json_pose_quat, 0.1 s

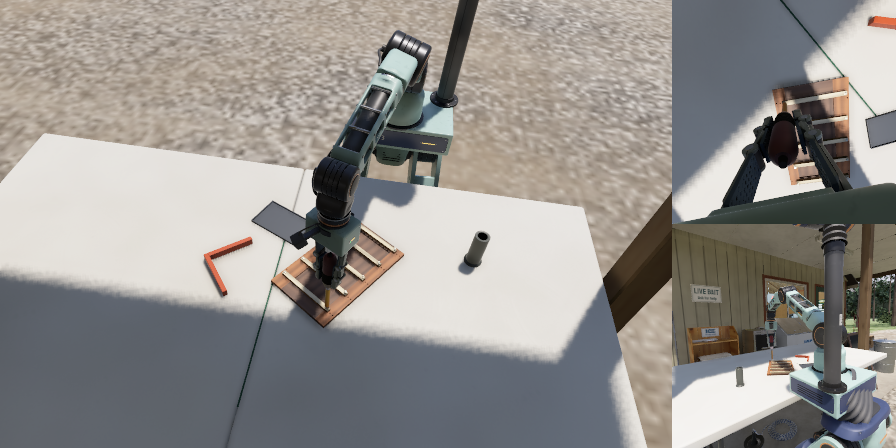R 668 -115 160, 2 -1 -100, -49 -87 -1, 30. Base. Camera 1290 -49 1035, -66 -6 -75, -15 99 5
{"arm": {"position": [0.668, -0.115, 0.160], "rotation": [0.001, 0.967, -0.254, 0.013], "gripper": 0.030}, "base": [0.000, 0.000, 0.000]}

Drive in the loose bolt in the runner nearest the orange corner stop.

{"arm": {"position": [0.668, -0.112, 0.159], "gripper": 0.001}}
